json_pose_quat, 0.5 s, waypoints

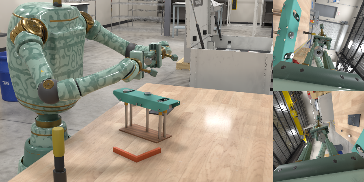R 507 -35 320, 0 100 0, 0 0 -100, 46. L 504 33 308, 0 -100 -7, -6 -7 100, 30. Base. Camera 1033 -1606 635, -32 91 -26, 94 34 1
{"right": {"position": [0.507, -0.035, 0.320], "rotation": [0.708, -0.706, 0.002, 0.001], "gripper": 0.046}, "left": {"position": [0.504, 0.033, 0.308], "rotation": [0.682, 0.731, -0.023, 0.018], "gripper": 0.030}, "base": [0.000, 0.000, 0.000]}

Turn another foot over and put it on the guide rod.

{"left": {"position": [0.505, 0.017, 0.318], "rotation": [0.705, 0.709, -0.003, 0.001], "gripper": 0.000}}
